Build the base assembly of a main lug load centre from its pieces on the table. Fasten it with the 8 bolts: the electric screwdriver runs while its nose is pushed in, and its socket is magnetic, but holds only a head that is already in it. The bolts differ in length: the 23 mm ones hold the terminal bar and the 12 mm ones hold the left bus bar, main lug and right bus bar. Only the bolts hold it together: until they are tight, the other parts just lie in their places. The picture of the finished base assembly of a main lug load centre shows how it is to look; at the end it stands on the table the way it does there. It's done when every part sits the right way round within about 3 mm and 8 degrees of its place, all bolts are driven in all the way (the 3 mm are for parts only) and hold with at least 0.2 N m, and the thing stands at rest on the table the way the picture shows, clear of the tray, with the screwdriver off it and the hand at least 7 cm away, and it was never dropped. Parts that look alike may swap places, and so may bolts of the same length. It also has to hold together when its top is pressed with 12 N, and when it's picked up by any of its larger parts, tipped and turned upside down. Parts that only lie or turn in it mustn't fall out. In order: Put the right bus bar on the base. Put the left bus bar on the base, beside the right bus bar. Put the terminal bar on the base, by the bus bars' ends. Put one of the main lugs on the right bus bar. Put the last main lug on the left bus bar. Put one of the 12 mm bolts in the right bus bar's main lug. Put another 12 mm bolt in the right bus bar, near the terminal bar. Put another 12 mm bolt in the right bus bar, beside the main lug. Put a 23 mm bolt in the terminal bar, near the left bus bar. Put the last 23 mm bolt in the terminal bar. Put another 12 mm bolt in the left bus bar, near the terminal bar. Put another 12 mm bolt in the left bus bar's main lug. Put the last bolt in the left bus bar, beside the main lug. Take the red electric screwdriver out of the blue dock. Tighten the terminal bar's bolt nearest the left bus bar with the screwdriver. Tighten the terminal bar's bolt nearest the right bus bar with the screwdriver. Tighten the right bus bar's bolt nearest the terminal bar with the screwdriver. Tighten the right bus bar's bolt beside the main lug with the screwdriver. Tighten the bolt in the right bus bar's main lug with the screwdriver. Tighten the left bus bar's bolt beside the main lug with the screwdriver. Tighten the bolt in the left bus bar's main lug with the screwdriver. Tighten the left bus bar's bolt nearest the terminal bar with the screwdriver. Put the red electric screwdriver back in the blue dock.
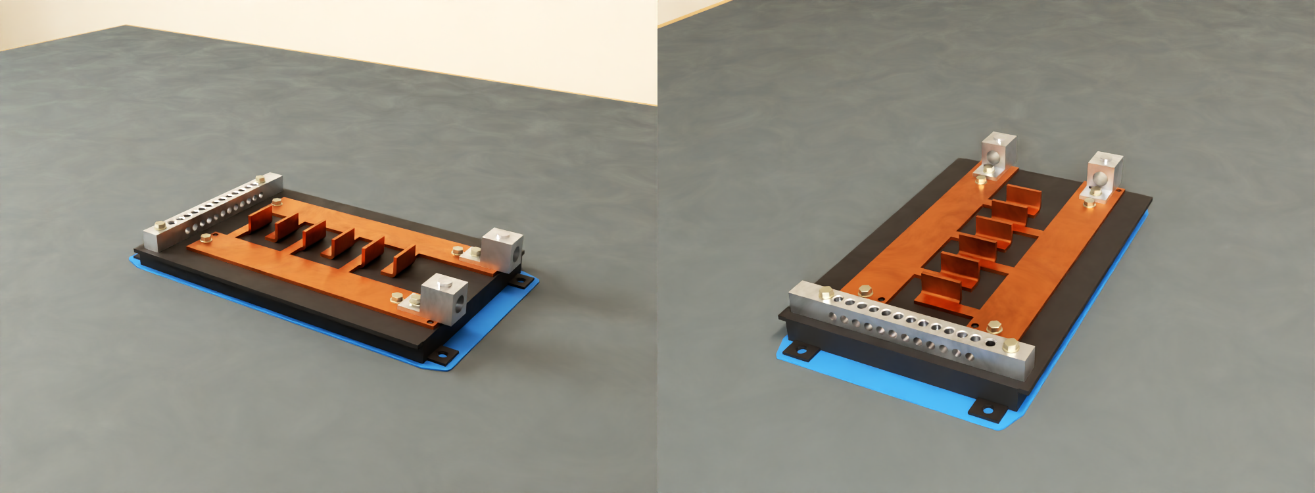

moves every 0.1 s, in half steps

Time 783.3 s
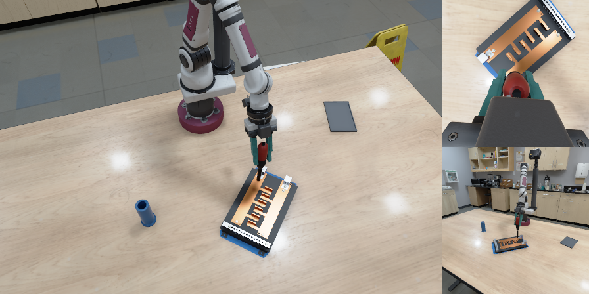C554 R528708387510594469404500471030

hold
hold
hold
hold
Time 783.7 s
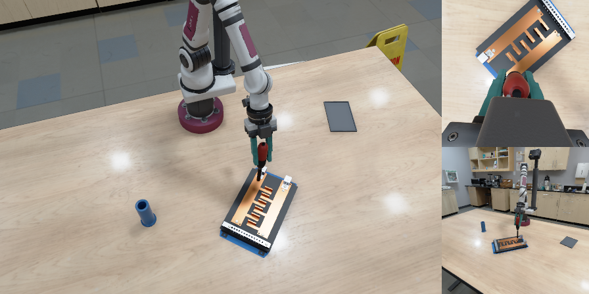C554 R528708387510594469404500471030

hold
hold
hold
hold
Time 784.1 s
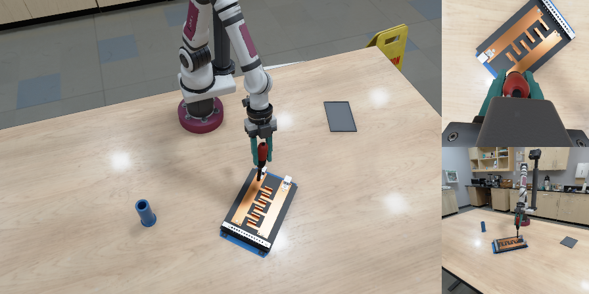C554 R528708387510594469404500471030

hold
hold
hold
hold
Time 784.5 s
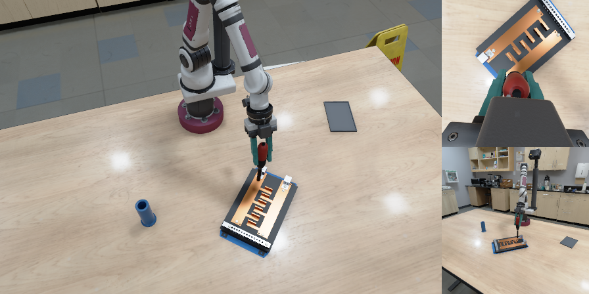C554 R528708387510594469404500471030

hold
hold
hold
hold
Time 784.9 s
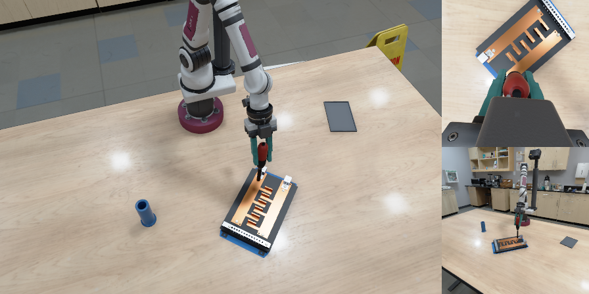C554 R528708387510594469404500471030

hold
hold
hold
hold
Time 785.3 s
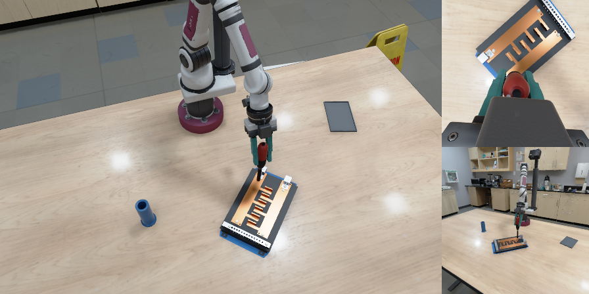C554 R528708387510594469404500471030

hold
hold
hold
hold
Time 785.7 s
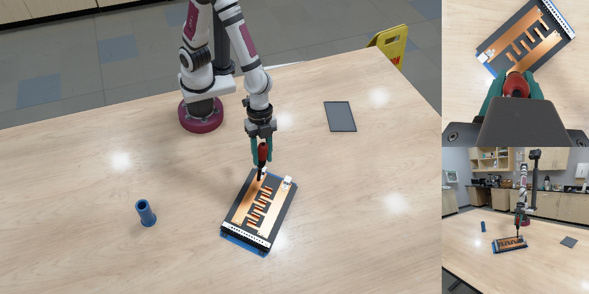C554 R528708387510594469404500471030

hold
R500504502
R500498502
R501490504
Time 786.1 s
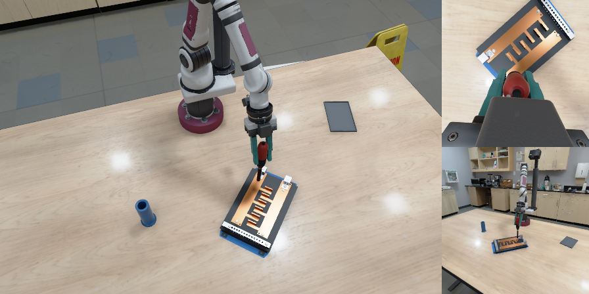C554 R528707387510594468404500471030

R502478507
R506468510
R508466510
R506474510
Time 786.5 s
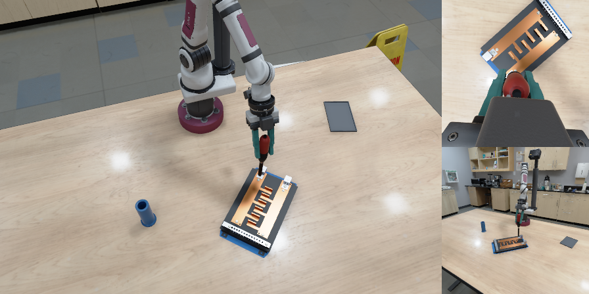C554 R529701389510594469404500471030

R506486510
R504494507
R501500504
R500502502
